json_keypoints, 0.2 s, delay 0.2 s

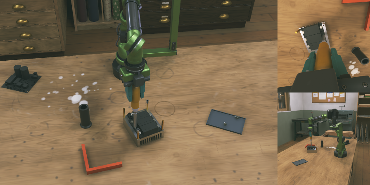R 434 -27 227, -1 1 -100, 26 -97 -1, 35. Camera 1372 -139 1070, -74 10 -66, 13 99 0
{"arm": {"points": [435.4, -27.3, 346.8, 427.4, -0.3, 227.1, 441.5, -53.0, 226.7]}}

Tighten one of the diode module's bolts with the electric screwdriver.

{"arm": {"points": [435.7, -27.3, 340.1, 432.0, -17.0, 220.2, 437.1, -36.3, 220.0]}}
